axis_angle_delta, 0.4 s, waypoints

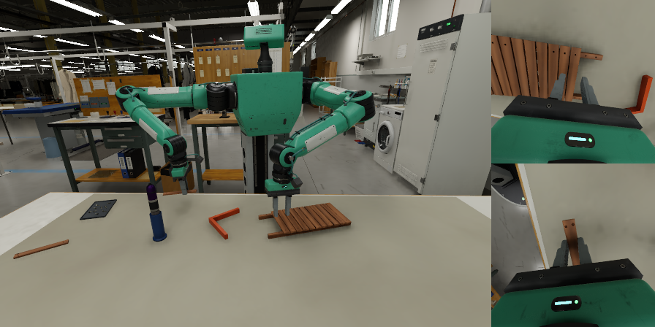R 292 -442 69, -7 7 -100, 98 -17 -8, 20. L 574 -107 67, 5 -3 -100, -4 -100 2, 31. Base. Camera 1267 -375 515, -92 19 -33, 22 98 -4

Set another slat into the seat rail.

right position: 3.6 6.0 5.0; rotation: 0.36 0.57 -0.73 33.9; gripper: 0.0
left position: -0.8 0.6 5.5; rotation: -0.53 0.08 -0.84 14.3; gripper: 3.2
base: 0.0 0.0 0.0
